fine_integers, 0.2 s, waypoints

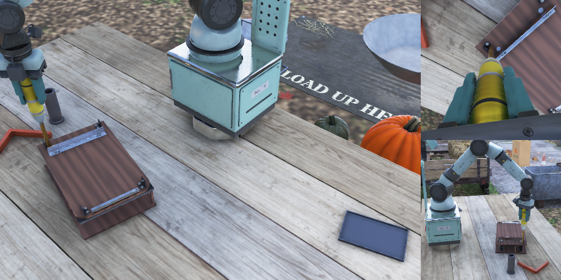R 466 -216 238, -1 -1 -100, -67 74 0, 33. Camera 835 708 871, -56 -51 -66, -67 75 -1
46601,-21612,23773,11249,-29235,33,3326

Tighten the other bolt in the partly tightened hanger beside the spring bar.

46541,-21670,23543,11238,-29253,11,137
